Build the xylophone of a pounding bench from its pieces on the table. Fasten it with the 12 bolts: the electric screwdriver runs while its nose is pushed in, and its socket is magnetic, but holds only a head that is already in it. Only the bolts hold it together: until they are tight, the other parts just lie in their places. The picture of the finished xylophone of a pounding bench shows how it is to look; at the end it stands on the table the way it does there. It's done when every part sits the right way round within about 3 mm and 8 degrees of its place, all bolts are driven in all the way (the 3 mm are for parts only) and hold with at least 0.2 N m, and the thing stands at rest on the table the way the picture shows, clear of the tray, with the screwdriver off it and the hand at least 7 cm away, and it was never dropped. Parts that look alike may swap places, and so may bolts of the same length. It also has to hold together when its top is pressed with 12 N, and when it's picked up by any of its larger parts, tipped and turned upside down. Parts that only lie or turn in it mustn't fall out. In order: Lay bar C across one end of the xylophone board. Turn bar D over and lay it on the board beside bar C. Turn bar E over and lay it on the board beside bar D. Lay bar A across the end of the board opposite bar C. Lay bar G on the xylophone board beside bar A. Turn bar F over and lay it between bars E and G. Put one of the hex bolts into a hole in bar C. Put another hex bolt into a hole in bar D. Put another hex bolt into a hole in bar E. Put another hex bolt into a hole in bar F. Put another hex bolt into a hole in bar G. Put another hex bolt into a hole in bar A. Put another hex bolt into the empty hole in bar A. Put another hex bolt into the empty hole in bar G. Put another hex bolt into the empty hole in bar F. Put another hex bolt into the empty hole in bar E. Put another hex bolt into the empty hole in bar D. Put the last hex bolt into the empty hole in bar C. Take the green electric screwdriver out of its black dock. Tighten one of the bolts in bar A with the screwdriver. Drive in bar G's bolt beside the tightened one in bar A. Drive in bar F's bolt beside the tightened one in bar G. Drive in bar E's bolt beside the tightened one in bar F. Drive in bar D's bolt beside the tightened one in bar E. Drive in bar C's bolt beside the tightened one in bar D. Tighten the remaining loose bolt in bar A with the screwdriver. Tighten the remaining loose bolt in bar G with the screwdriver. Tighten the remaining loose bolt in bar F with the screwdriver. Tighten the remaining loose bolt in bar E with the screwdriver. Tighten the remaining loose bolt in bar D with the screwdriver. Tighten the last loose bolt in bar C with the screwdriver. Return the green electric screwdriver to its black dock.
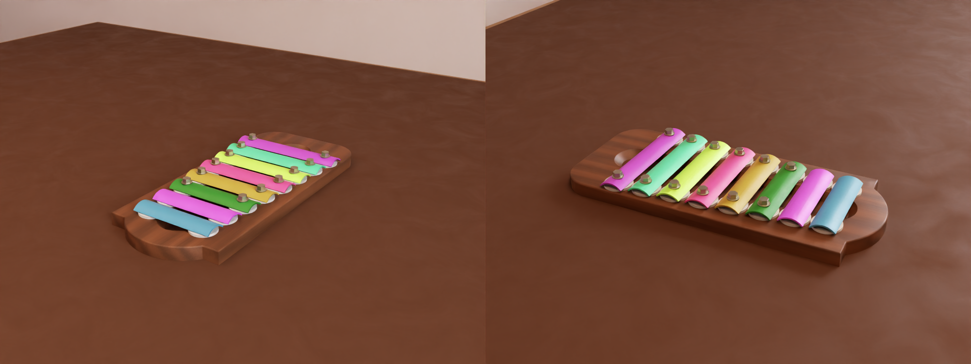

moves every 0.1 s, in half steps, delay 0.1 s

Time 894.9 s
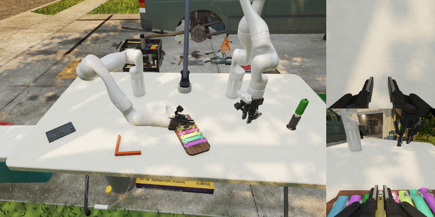C538 R537678451588537529531500405011e418591450 L607667441500600500467500595030e597525489

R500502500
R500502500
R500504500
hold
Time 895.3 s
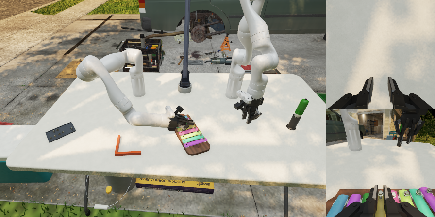C538 R537679451589536529531499405011e417592450 L607667441500600500467500595030e597525489

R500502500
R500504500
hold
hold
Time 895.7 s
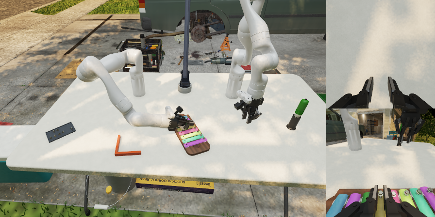C538 R537680451589537529531499405011e417593450 L607667441500600500467500595030e597525489

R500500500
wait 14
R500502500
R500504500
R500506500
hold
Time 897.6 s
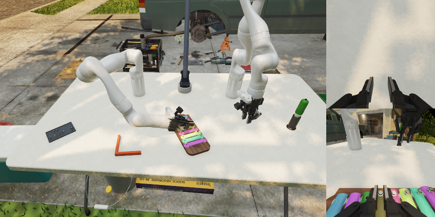C538 R537680451589537529531499405011e417593450 L607667441500600500467500595030e597525489

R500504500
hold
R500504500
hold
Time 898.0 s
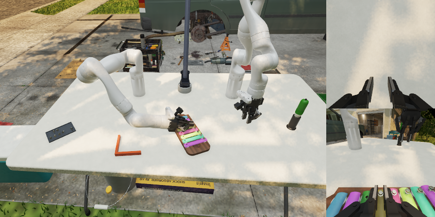C538 R537681451589537529531499405011e417594450 L607667441500600500467500595030e597525489

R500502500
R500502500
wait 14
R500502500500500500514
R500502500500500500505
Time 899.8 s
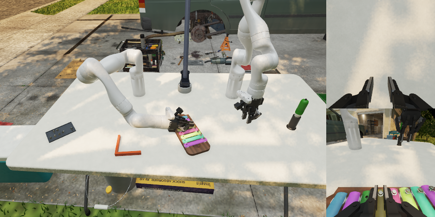C538 R537681451589536529531498405011e417595450 L607667441500600500467500595030e597525489

hold
hold
R500498500
hold
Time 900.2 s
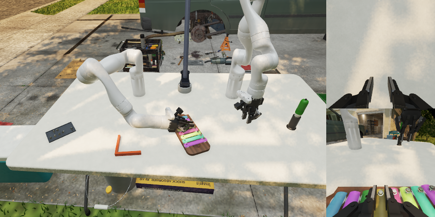C538 R537682451589536529531499405016e417595450 L607667441500600500467500595030e597525489

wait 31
R500492500
R500480500
R484468499498502505500
R457464499496506511503
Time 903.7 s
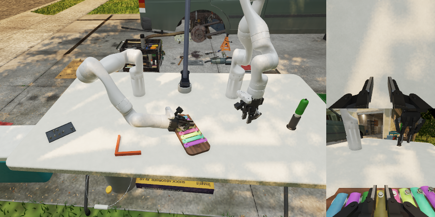C538 R537680451589536529531498405016e417593450 L607667441500600500467500595030e597525489

R429464497495510518503
R411472499494512523497
R401476498493512526500
R396480498494512525496e487396573
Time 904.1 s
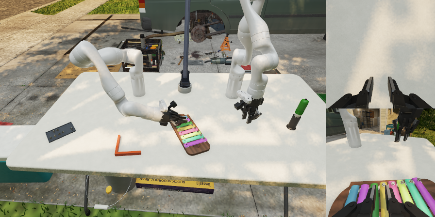C538 R524673451585547522525498403018e411575460 L607667441500600500467500595030e597525489

R398484497494514525500
R399490498495514527500
R398496497496514529500
R396500498496514529500
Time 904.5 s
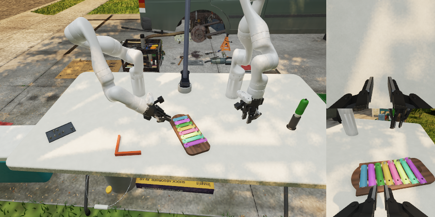C538 R502670450577563511516498401014e409555475 L607667441500600500467500595030e597525489

R397502499498514528500
R397500499498512528500
R395500500500512527500e533446549
R395500500500514527500
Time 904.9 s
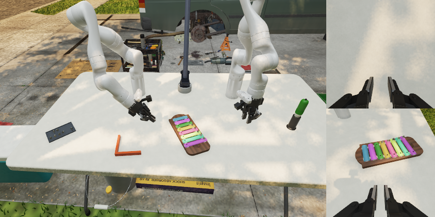C538 R481670450563577502506498400014e411542488 L607667441500600500467500595030e597525489

R395502500501514529500
R394502498502514530500
R394502498503514530500
R394502498502514528503
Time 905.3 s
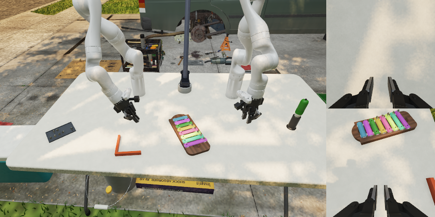C538 R458670450547588496496498400014e418534497 L607667441500600500467500595030e597525490

R394502498502514528503
R394502498505514529497
R396502498505514529500
R394502498505514529500
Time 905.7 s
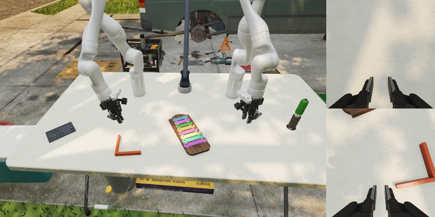C538 R439670450531595494486498401017e422530501 L607667441500600500467500595030e597525490

R394502498508514530500
R394500498508514530500e529502477
R397502499509516527500
R394502498508516525500
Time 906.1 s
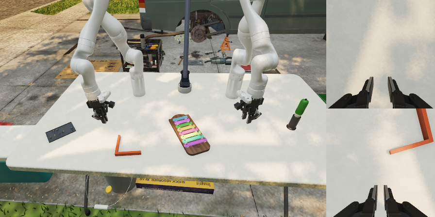C538 R417670450512599496476499403013e427529499 L607667441500600500467500595030e597525490

R396502498508518521500
R396502498508522516500
R397502499506526513500
R395504500504530507500
